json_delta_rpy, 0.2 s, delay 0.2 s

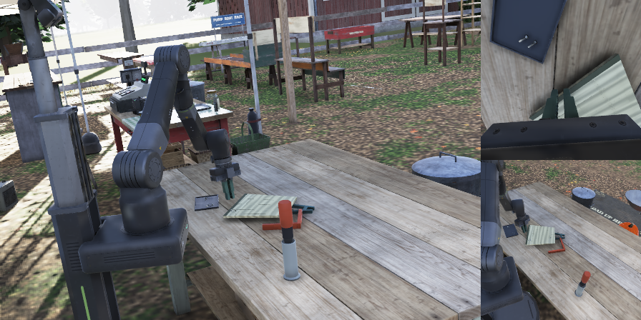R 304 399 54, 7 -12 -99, 84 54 0, 9. Base. Camera 412 -1543 740, -3 96 -27, 99 -1 -11

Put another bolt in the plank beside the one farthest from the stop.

{"arm": {"position": {"x": -5.0, "y": 8.7, "z": 0.5}, "rotation": {"roll": -3.9, "pitch": -1.9, "yaw": -6.9}, "grip": 0.09}}
